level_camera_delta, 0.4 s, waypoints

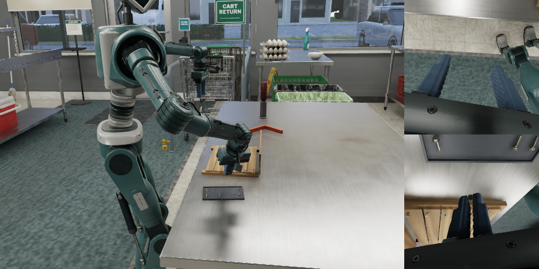R 84 571 1274, -17 86 48, -95 -2 -30, 6. L -14 401 1858, 0 100 0, -31 -1 -95, 56. Base. Camera 631, -1 32 95, 100 2 0

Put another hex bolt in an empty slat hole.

R486492559460465483494 L500500500 B500500500
